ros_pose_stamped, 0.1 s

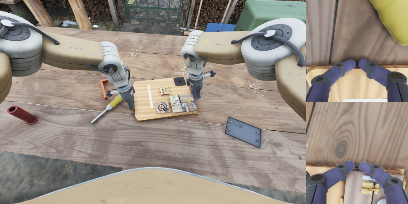R 489 -219 37, 2 -25 -97, -99 -17 2, 6, tips 0 -12 146, 0 11 147. L 438 101 19, 2 -13 -99, 99 17 0, 4, tips 0 11 146, 0 -9 146. Base. Head 0 57. Camera 94 1 581, 54 0 -84, 0 -100 0
right_pose: {position: {x: 0.4891, y: -0.2192, z: 0.0373}, orientation: {x: 0.759, y: -0.639, z: 0.090, w: 0.087}}
right_gripper: {position: 0.0061}
right_thumb: {thumb_x: 0.0000, thumb_y: -0.0122, thumb_z: 0.1464}
right_index: {index_x: 0.0000, index_y: 0.0105, index_z: 0.1466}
left_pose: {position: {x: 0.4378, y: 0.1010, z: 0.0187}, orientation: {x: 0.644, y: 0.762, z: -0.043, w: 0.050}}
left_gripper: {position: 0.0036}
left_thumb: {thumb_x: 0.0000, thumb_y: 0.0109, thumb_z: 0.1456}
left_index: {index_x: 0.0000, index_y: -0.0093, index_z: 0.1462}
base: {forward: 0.0000, left: 0.0000, turn_left: 0.000}
head: {pan: -0.001, tilt: 0.994}

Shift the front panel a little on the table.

right_pose: {position: {x: 0.4889, y: -0.2213, z: 0.0383}, orientation: {x: 0.762, y: -0.646, z: 0.034, w: 0.043}}
right_gripper: {position: 0.0057}
right_thumb: {thumb_x: 0.0000, thumb_y: -0.0123, thumb_z: 0.1462}
right_index: {index_x: 0.0000, index_y: 0.0103, index_z: 0.1464}
left_pose: {position: {x: 0.4378, y: 0.1004, z: 0.0187}, orientation: {x: 0.644, y: 0.762, z: -0.044, w: 0.050}}
left_gripper: {position: 0.0044}
left_thumb: {thumb_x: 0.0000, thumb_y: 0.0112, thumb_z: 0.1456}
left_index: {index_x: 0.0000, index_y: -0.0098, index_z: 0.1465}
base: {forward: 0.0000, left: 0.0002, turn_left: 0.000}
